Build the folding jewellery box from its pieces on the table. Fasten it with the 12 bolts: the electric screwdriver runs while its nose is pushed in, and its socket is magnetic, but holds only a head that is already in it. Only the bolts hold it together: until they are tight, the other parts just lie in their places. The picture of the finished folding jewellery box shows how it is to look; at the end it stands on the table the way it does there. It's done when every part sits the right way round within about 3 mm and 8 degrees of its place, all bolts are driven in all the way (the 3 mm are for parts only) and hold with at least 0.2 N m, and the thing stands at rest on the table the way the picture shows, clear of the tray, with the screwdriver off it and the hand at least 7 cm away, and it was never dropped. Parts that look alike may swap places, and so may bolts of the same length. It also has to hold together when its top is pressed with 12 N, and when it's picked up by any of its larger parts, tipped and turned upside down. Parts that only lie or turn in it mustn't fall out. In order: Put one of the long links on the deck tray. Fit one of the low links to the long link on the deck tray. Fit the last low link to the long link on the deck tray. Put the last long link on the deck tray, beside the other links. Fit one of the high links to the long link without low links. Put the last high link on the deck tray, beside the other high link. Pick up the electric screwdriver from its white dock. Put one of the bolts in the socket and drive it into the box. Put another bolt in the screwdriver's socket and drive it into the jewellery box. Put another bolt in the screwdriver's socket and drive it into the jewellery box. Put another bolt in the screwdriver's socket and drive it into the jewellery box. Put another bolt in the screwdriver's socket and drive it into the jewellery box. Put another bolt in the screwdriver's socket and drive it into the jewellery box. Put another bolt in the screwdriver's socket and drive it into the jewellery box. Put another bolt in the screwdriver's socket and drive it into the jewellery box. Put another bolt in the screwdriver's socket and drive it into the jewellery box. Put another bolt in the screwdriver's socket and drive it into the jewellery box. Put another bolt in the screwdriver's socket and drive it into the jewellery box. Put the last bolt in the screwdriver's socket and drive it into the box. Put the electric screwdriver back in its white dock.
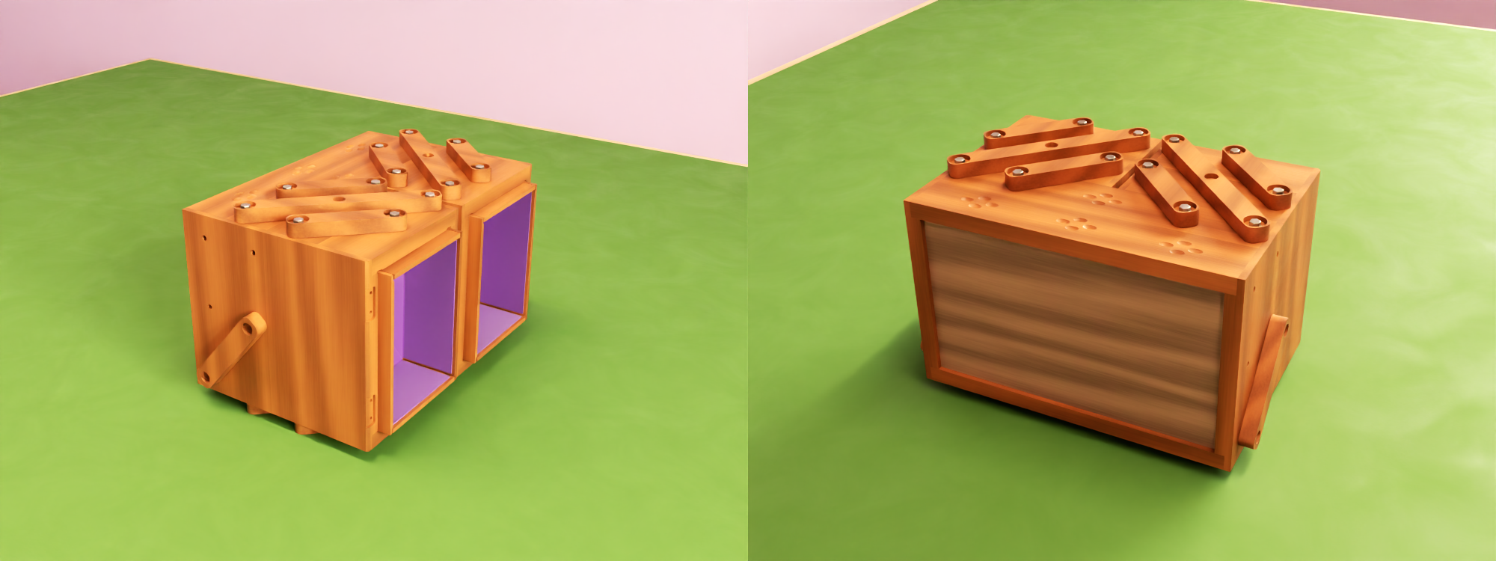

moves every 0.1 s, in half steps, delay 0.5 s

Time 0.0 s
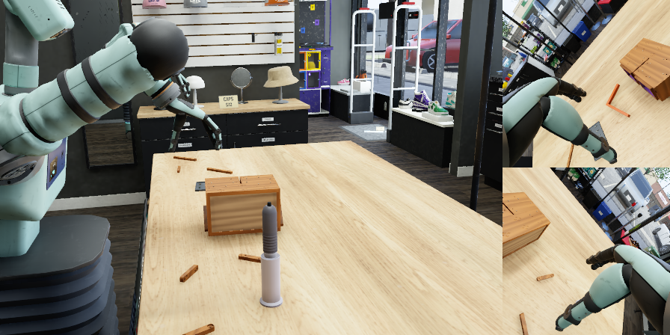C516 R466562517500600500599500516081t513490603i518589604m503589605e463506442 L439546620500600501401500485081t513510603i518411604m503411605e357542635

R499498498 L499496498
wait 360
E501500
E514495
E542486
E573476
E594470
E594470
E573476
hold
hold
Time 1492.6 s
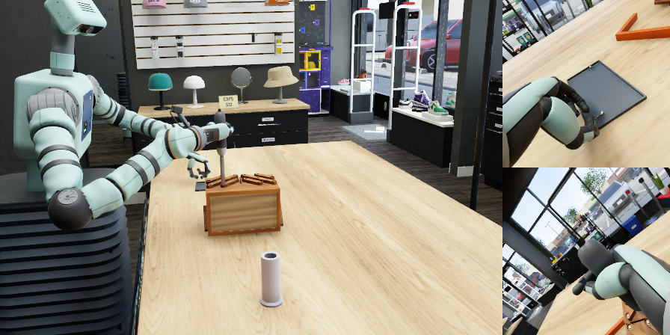C516 R479561583511497599599503490000t511547597i518524595m505535564e401590495 L450632684501594467400501498000t514470591i515451592m506463563e364578737

Ri501493495
hold
hold
hold
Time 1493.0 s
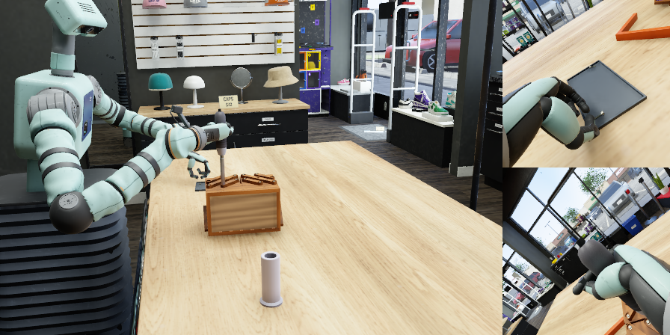C516 R479561583511496599599503490000t511547597i518524596m505535564e401591495 L450632684501594467400501498000t514470591i515451592m506463563e364578737

Ri502492494
hold
hold
Ri501493495
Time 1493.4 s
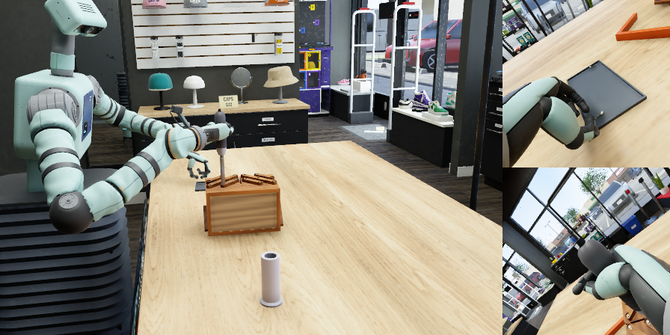C516 R479561583511496599599503490000t511547597i517525596m505535564e401591495 L450632684501594467400501498000t514470591i515451592m506463563e364578737

hold
hold
Ri502492494
hold
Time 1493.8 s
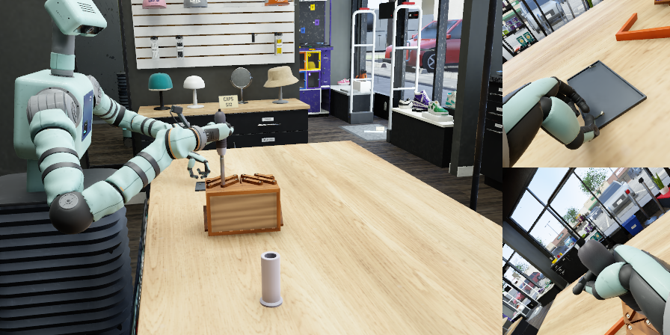C516 R479561583511496599599503490000t511547597i518524596m505535564e401591495 L450632684501594467400501498000t514470591i515451592m506463563e364578737

hold
hold
Ri501493495
hold
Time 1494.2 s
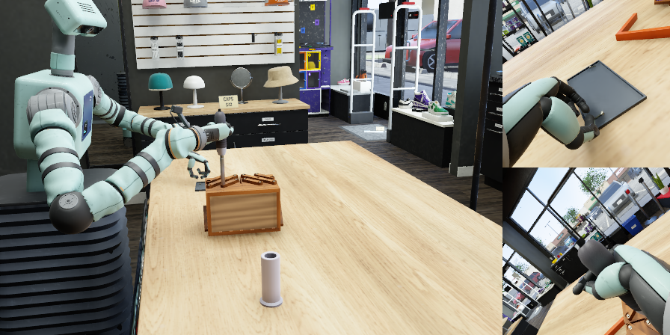C516 R479561583511496599599503490000t511547597i517525596m505535564e401591495 L450632684501594467400501498000t514470591i515451592m506463563e364578737

hold
Ri502492494
hold
hold
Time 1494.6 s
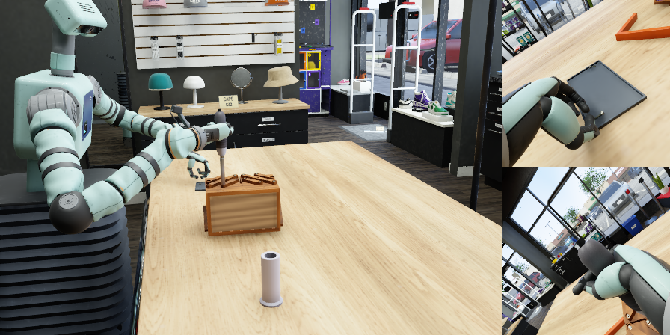C516 R479561583511496599599503489000t511547597i518524596m505535564e401591495 L450632684501594467400501498000t514470591i515451592m506463563e364578737

hold
Ri501493495
hold
hold
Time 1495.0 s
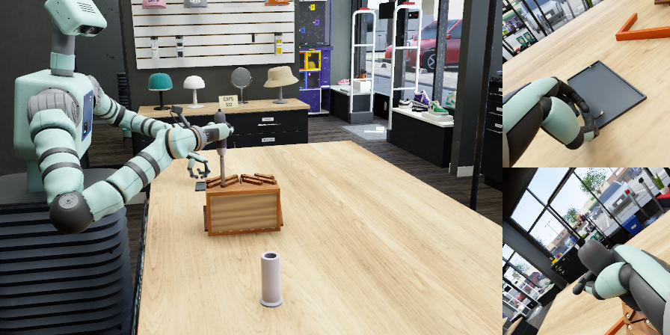C516 R479561583511496599599503489000t511547597i518525596m505535564e401591495 L450632684501594467400501498000t514470591i515451592m506463563e364578737

Ri502492494
hold
hold
hold
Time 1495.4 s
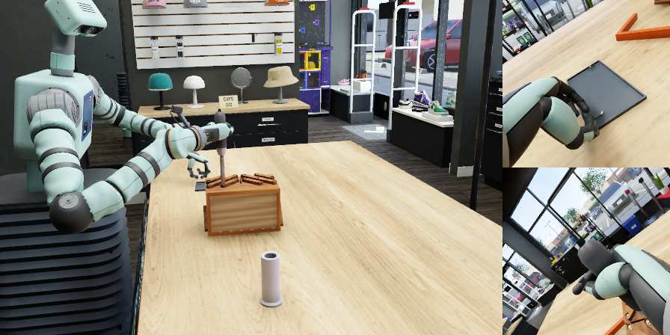C516 R479561583511496599599503489000t511547597i518525596m505535564e401591495 L450632684501594467400501498000t514470591i515451592m506463563e364578737

hold
hold
hold
hold
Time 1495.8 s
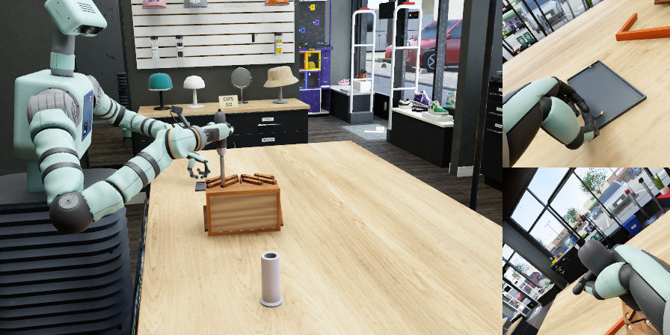C516 R479561583511496599599503489000t511547597i518524596m505535564e401591495 L450632684501594467400501498000t514470591i515451592m506463563e364578737

hold
hold
hold
hold
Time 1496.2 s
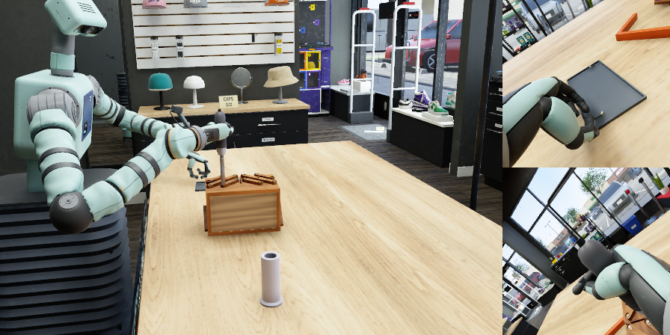C516 R479561583511496599599503489000t511547597i518524596m505535564e401591495 L450632684501594467400501498000t514470591i515451592m506463563e364578737

hold
hold
hold
hold
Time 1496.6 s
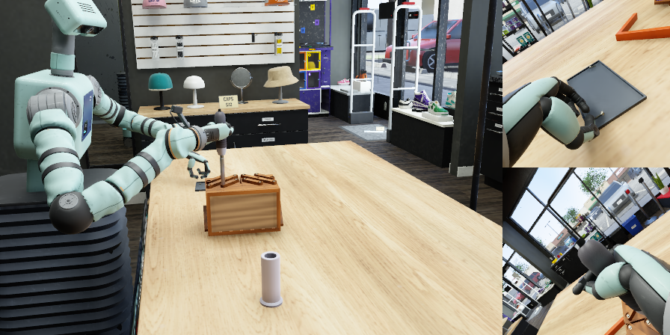C516 R479561583511496599599503489000t511547597i518524596m505535564e401591495 L450632684501594467400501498000t514470591i515451592m506463563e364578737

hold
hold
hold
hold
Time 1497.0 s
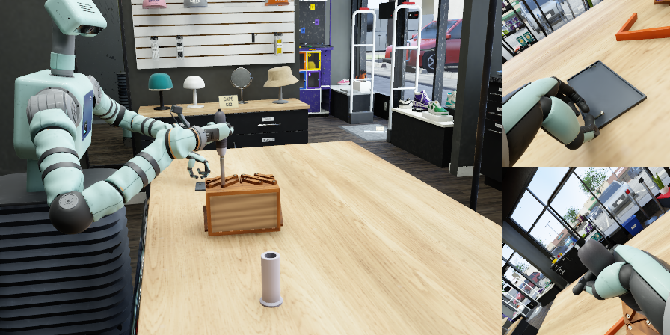C516 R479561583511496599599503489000t511547597i518524596m505535564e401591495 L450632684501594467400501498000t514470591i515451592m506463563e364578737

hold
hold
hold
hold
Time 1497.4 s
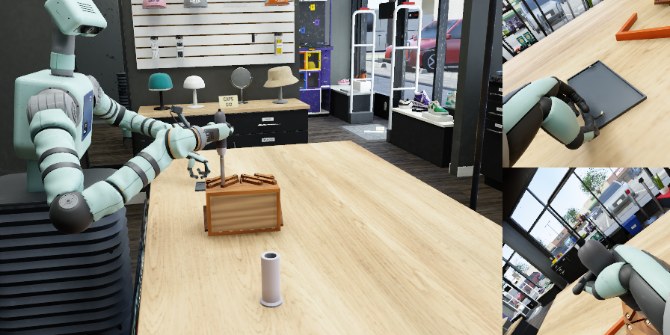C516 R479561583511496599599503489000t511547597i518524596m505535564e401591495 L450632684501594467400501498000t514470591i515451592m506463563e364578737

hold
hold
hold
hold
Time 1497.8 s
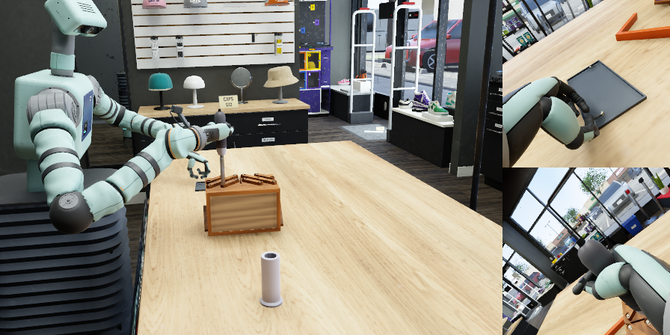C516 R479561583511496599599503489000t511547597i518524596m505535564e401591495 L450632684501594467400501498000t514470591i515451592m506463563e364578737

hold
hold
L500498498
L503506491500498500500
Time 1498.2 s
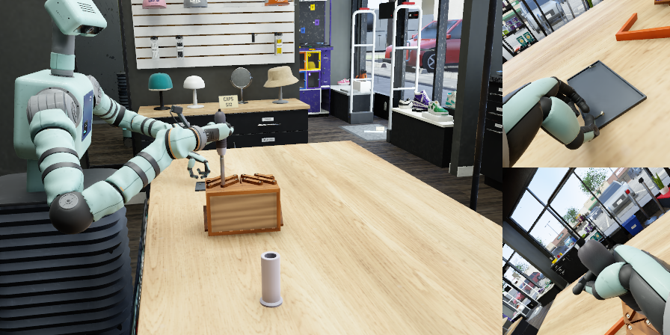C516 R479561583511496599599503489000t511547597i518524596m505535564e401591495 L450632684501594467400501498000t514470591i515451592m506463563e364578737

L506512485500494500500
L504514487
L501512494
L500506498
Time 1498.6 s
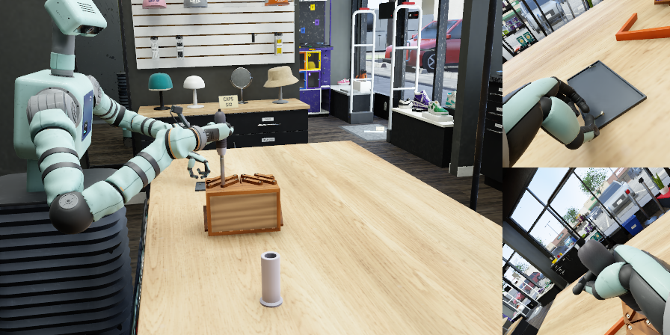C516 R479561583511496599599503489000t511547597i518524596m505535564e401591495 L450632684501594467400501498000t514470591i515451592m506463563e364578737

L498500498
hold
hold
hold
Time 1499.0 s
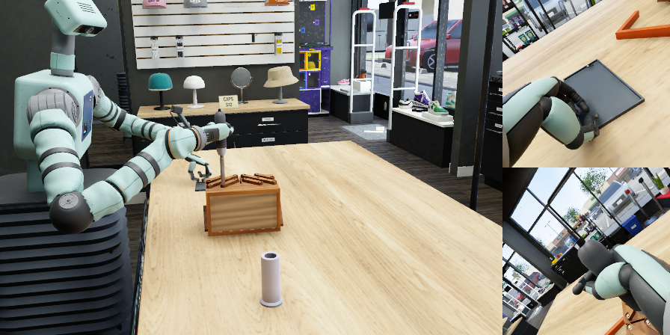C516 R479561583511496599599503489000t511547597i518524596m505535564e401591495 L451635682502594467400501495000t514470591i515451592m506463563e365582735

hold
hold
hold
hold
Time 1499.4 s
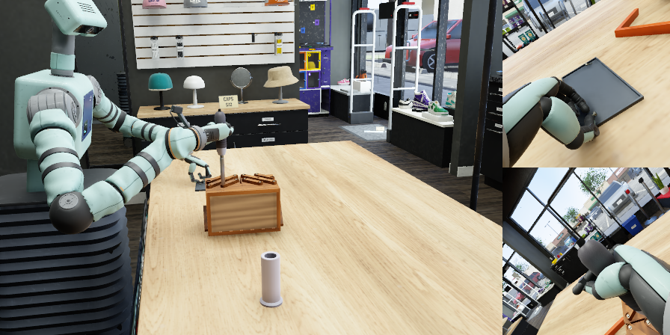C516 R479561583511496599599503489000t511547597i518524596m505535564e401591495 L451635682502594467400501495000t514470591i515451592m506463563e364583735

hold
hold
hold
hold
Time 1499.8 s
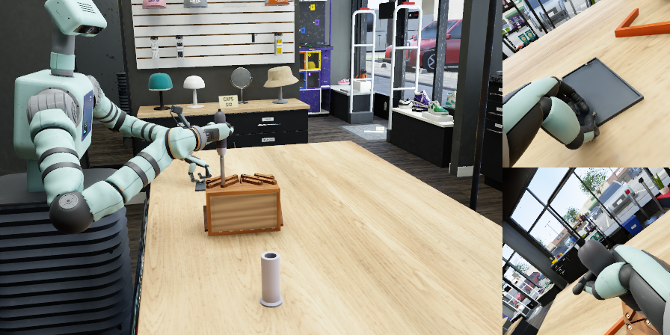C516 R479561583511496599599503489000t511547597i518524596m505535564e401591495 L451635682502594467400501495000t514470591i515451592m506463563e364582735

hold
hold
hold
L500500498
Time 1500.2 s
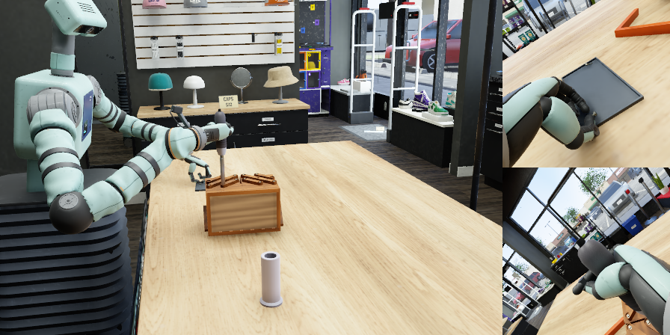C516 R479561583511496599599503489000t511547597i518524596m505535564e401591495 L451635682502594467400501495000t514470591i515451592m506463563e364582735

L500502498
hold
L498500500
hold
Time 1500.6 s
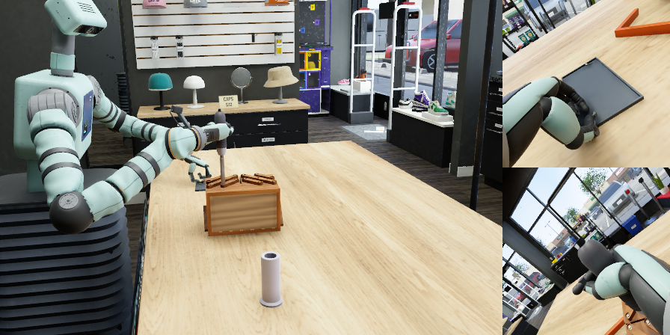C516 R479561583511496599599503489000t511547597i518524596m505535564e401591495 L451635682502594467400501495000t514470591i515451592m506463563e364582735

Lt500495500i501505500
hold
Li501505500
Lt500501500i500501500
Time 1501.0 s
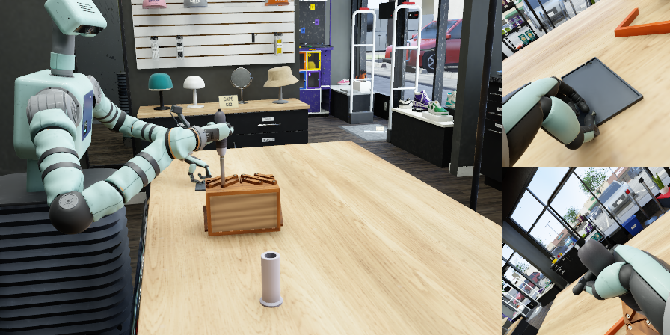C516 R479561583511496599599503489000t511547597i518524596m505535564e401591495 L451636682502594467400501495000t515470590i515451592m506463563e364583735

Lt500500499i500502498m500500499
Lm500500498
L500498498t500499500i500502499m500500497
hold
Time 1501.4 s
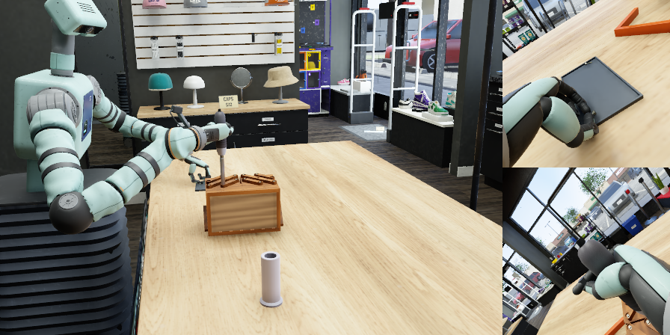C516 R479561583511496599599503489000t511547597i518524596m505535564e401591495 L451636682502594467400501495000t515466590i516454592m506463563e364583735

Lm500500498
hold
hold
L500500498
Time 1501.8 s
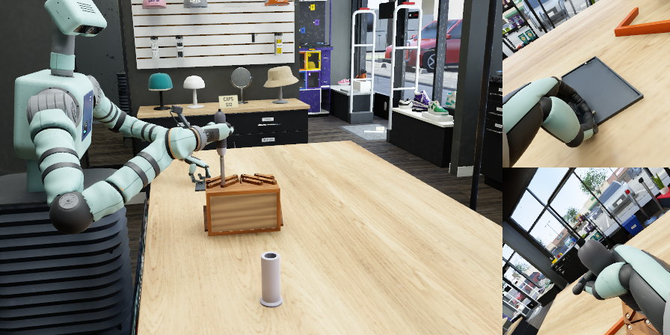C516 R479561583511496599599503489000t511547597i518524596m505535564e401591495 L451636682502594467400501495000t515466590i516455591m506463561e364583735

hold
hold
hold
hold
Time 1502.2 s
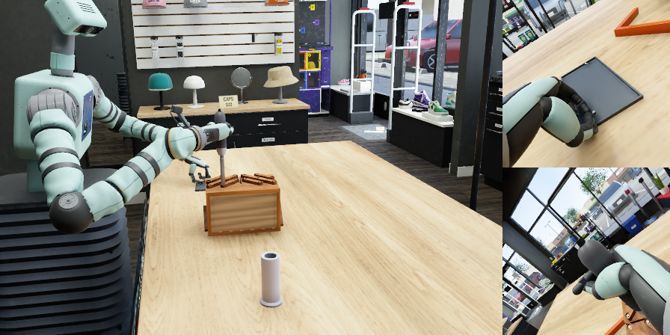C516 R479561583511496599599503489000t511547597i518524596m505535564e401591495 L451636682502594467400501495000t515466590i516455592m506463559e364583735

hold
Le495510495
hold
hold
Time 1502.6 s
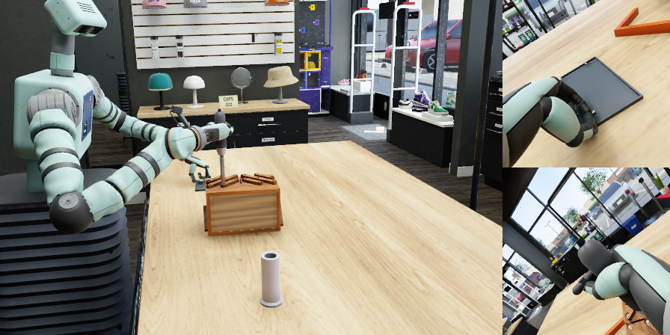C516 R479561583511496599599503490000t511547597i518524596m505535564e401591495 L451636682502594467400501495000t515466590i516455592m506463559e365583735

hold
hold
hold
hold
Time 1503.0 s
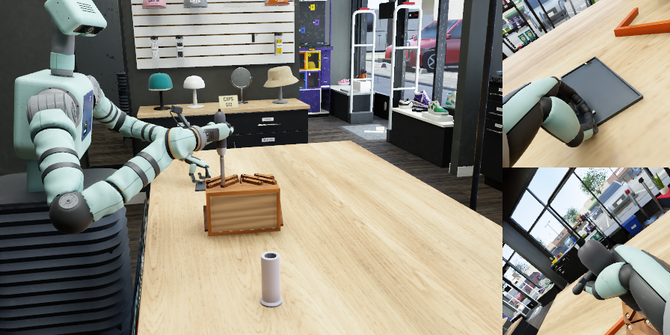C516 R479561583511496599599503490000t511547597i518524596m505535564e401590495 L451636682502594467400500495000t515466590i516455592m506463559e364584734

hold
L503498495
L509496493
L511496490
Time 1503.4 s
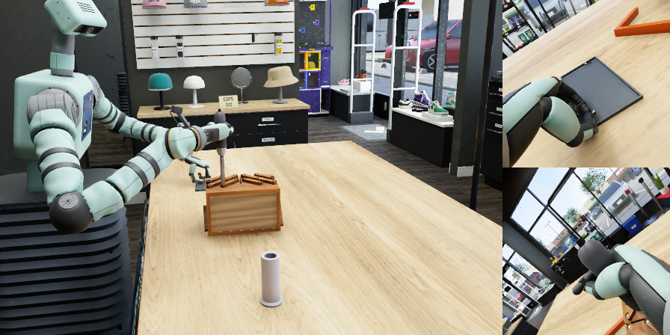C516 R479561583511496599599503489000t511547597i518524596m505535564e401590495 L451636682502594467400500495000t515466590i516455592m506463559e364584734

L511498490t500498499
hold
hold
L500498498
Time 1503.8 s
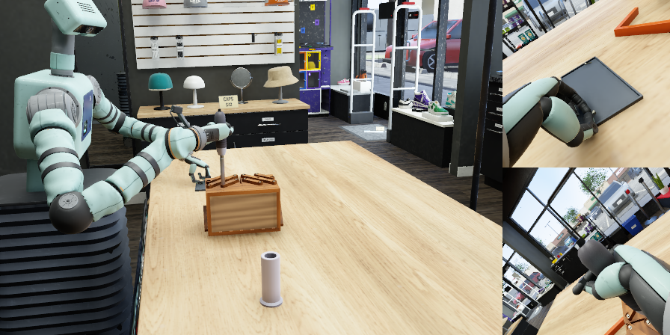C516 R479561583511496599599503489000t511547597i518524596m505535564e401591495 L451636681502594467400500495000t515466590i516455592m506463559e365585734

hold
hold
hold
Lt500499499i500501500
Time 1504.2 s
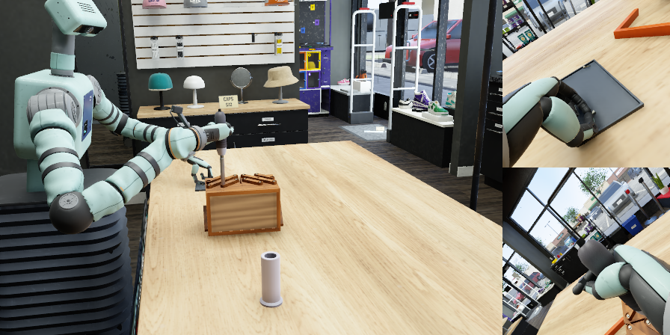C516 R479561583511496599599503489000t511547597i518524596m505535564e401590495 L453636680502594467400500495000t515466590i516455592m506463559e366585733

Lt500499500
Lt500501500i500499500
hold
Lt500502500i500497500
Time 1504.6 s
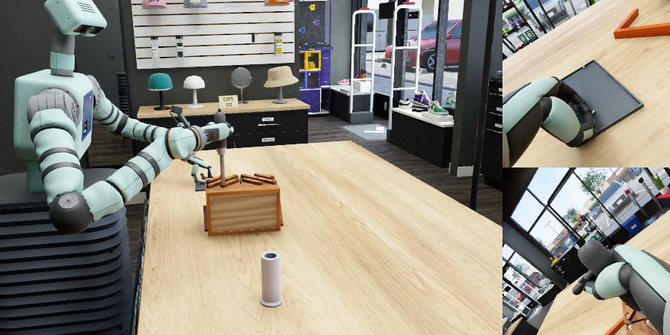C516 R479561583511496599599503489000t511547597i518524596m505535564e401590495 L453636680502594467400501495000t515466590i516455592m506463559e366586733

Lt500503500i499496500m500500501
Lm500500502
hold
Lm500500502
